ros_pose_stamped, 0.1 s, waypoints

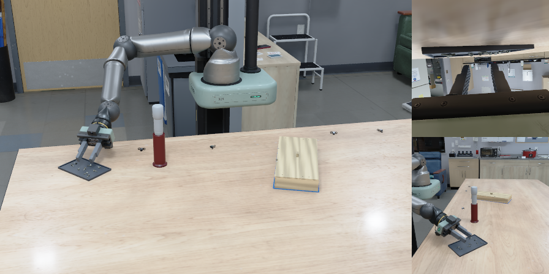R 445 -537 37, 84 -38 -37, 41 91 0, 35. Base. Camera 2038 -454 771, -90 18 -39, 19 98 0
pose: {position: {x: 0.4445, y: -0.5367, z: 0.0375}, orientation: {x: 0.175, y: 0.810, z: -0.118, w: 0.547}}
gripper: {position: 0.0349}
base: {forward: 0.0000, left: 0.0000, turn_left: 0.000}

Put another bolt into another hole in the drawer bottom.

pose: {position: {x: 0.4452, y: -0.5367, z: 0.0355}, orientation: {x: 0.178, y: 0.811, z: -0.117, w: 0.545}}
gripper: {position: 0.0120}
